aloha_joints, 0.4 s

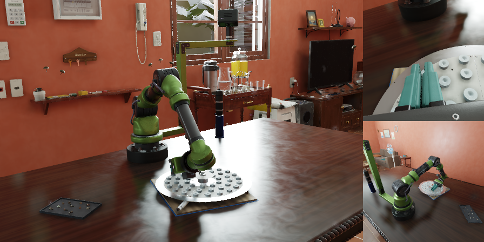R joints 17 60 4 75 -60 143 -55, 311 -89 815, -89 20 -42, 22 97 0, 6. Camera 1256 -786 1228, -77 60 -21, 62 79 -3
[0.300, 1.055, 0.068, 1.302, -1.049, 2.503, -0.966, 0.07]

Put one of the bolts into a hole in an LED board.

[0.296, 1.082, 0.067, 1.269, -1.058, 2.516, -0.976, 0.00]
